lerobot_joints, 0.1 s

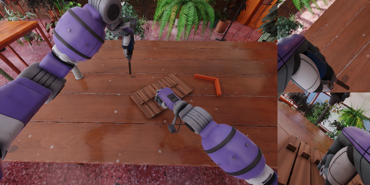R joints 59 34 -55 109 19 -28 24, 521 32 27, 39 38 -84, 59 59 54, 0, tips 21 44 81, 18 47 124, 6 44 74, -10 40 66. L joints 90 36 -35 97 42 -95 31, 620 208 199, -1 1 -100, -100 2 1, 27, tips 16 -26 124, 21 -68 125, 4 -67 124, -12 -64 122. Torso joints 359. Base. Head 17 50. Camera 180 23 473, 61 19 -77, 29 -96 0
{"right_j1.pos": 58.6, "right_j2.pos": 33.5, "right_j3.pos": -55.2, "right_j4.pos": 108.8, "right_j5.pos": 18.7, "right_j6.pos": -28.3, "right_j7.pos": 23.8, "right_grip.pos": 0, "right_thumb_x.pos": 21.0, "right_thumb_y.pos": 44.0, "right_thumb_z.pos": 80.6, "right_index_x.pos": 17.6, "right_index_y.pos": 46.8, "right_index_z.pos": 124.2, "right_middle_x.pos": 5.9, "right_middle_y.pos": 43.6, "right_middle_z.pos": 74.3, "right_ring_x.pos": -9.9, "right_ring_y.pos": 40.4, "right_ring_z.pos": 65.9, "left_j1.pos": 89.5, "left_j2.pos": 35.6, "left_j3.pos": -34.8, "left_j4.pos": 96.9, "left_j5.pos": 41.5, "left_j6.pos": -95.0, "left_j7.pos": 30.8, "left_grip.pos": 28, "left_thumb_x.pos": 15.6, "left_thumb_y.pos": -25.9, "left_thumb_z.pos": 123.9, "left_index_x.pos": 21.2, "left_index_y.pos": -68.5, "left_index_z.pos": 125.4, "left_middle_x.pos": 4.1, "left_middle_y.pos": -67.3, "left_middle_z.pos": 124.3, "left_ring_x.pos": -12.3, "left_ring_y.pos": -64.1, "left_ring_z.pos": 121.8, "t1.pos": 358.6, "forward.pos": 0.0, "left.pos": 0.0, "turn_left.pos": 0.0, "pan.pos": 17.1, "tilt.pos": 50.1}

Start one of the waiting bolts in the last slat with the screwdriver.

{"right_j1.pos": 58.5, "right_j2.pos": 33.6, "right_j3.pos": -55.2, "right_j4.pos": 108.9, "right_j5.pos": 18.7, "right_j6.pos": -28.2, "right_j7.pos": 23.8, "right_grip.pos": 0, "right_thumb_x.pos": 21.1, "right_thumb_y.pos": 44.1, "right_thumb_z.pos": 80.6, "right_index_x.pos": 17.4, "right_index_y.pos": 47.6, "right_index_z.pos": 124.8, "right_middle_x.pos": 5.9, "right_middle_y.pos": 43.6, "right_middle_z.pos": 74.4, "right_ring_x.pos": -9.9, "right_ring_y.pos": 40.7, "right_ring_z.pos": 66.0, "left_j1.pos": 90.3, "left_j2.pos": 30.0, "left_j3.pos": -38.1, "left_j4.pos": 95.9, "left_j5.pos": 38.3, "left_j6.pos": -94.6, "left_j7.pos": 32.5, "left_grip.pos": 13, "left_thumb_x.pos": 19.9, "left_thumb_y.pos": -59.5, "left_thumb_z.pos": 110.9, "left_index_x.pos": 20.7, "left_index_y.pos": -47.3, "left_index_z.pos": 118.8, "left_middle_x.pos": 4.5, "left_middle_y.pos": -59.4, "left_middle_z.pos": 121.4, "left_ring_x.pos": -12.3, "left_ring_y.pos": -64.0, "left_ring_z.pos": 121.8, "t1.pos": 358.6, "forward.pos": 0.0, "left.pos": -0.2, "turn_left.pos": 0.0, "pan.pos": 17.0, "tilt.pos": 50.1}
